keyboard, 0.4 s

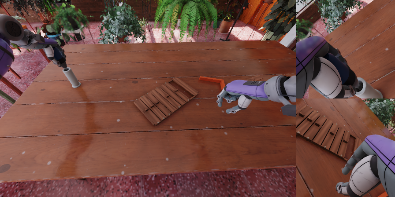R 276 342 246, 0 100 1, -53 0 85, 9, tips 15 30 124, 15 64 125, 7 44 74, -10 40 66. L -420 316 496, -1 100 6, 4 6 -100, 27, tips 16 -26 124, 21 -69 125, 4 -67 124, -12 -65 122. Base. Head 13 50. Camera 474, 0 77 64, 100 0 0

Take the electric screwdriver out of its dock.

R> x1 L> r54 s5 x15
